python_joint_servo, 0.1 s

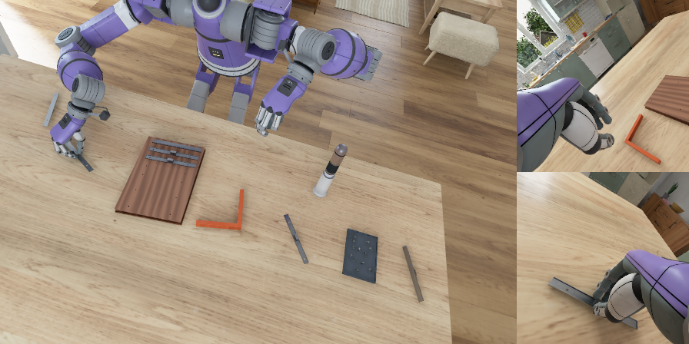R joints 81 50 -50 109 30 -94 75, 568 -267 20, 0 0 -100, 84 -54 0, 5, tips 15 36 124, 24 55 126, 7 57 125, -10 41 61. L joints 135 82 -69 118 91 -72 20, 489 295 293, 16 -6 -98, -93 33 -17, 15, tips 15 -32 124, 24 -62 126, 6 -62 125, -10 -40 66. Torso joints 299. Base. Camera 1074 359 902, -59 -6 -81, -27 95 13
right.servo_j([1.419, 0.865, -0.881, 1.905, 0.515, -1.634, 1.310])
right.gripper.move(0.005)
right.move_thumb(0.015, 0.036, 0.124)
right.move_index(0.024, 0.055, 0.126)
right.move_middle(0.007, 0.057, 0.125)
right.move_ring(-0.010, 0.041, 0.061)
left.servo_j([2.356, 1.433, -1.197, 2.063, 1.596, -1.263, 0.344])
left.gripper.move(0.015)
left.move_thumb(0.015, -0.032, 0.124)
left.move_index(0.024, -0.062, 0.126)
left.move_middle(0.006, -0.062, 0.125)
left.move_ring(-0.010, -0.040, 0.066)
torso.move(0.299)
base.move(0.000, 0.000, 0.000)

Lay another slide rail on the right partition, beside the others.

right.servo_j([1.446, 0.855, -0.871, 1.928, 0.535, -1.672, 1.294])
right.gripper.move(0.000)
right.move_thumb(0.015, 0.041, 0.123)
right.move_index(0.023, 0.053, 0.125)
right.move_middle(0.007, 0.056, 0.124)
right.move_ring(-0.010, 0.041, 0.062)
left.move_index(0.024, -0.061, 0.126)
left.move_ring(-0.010, -0.040, 0.065)
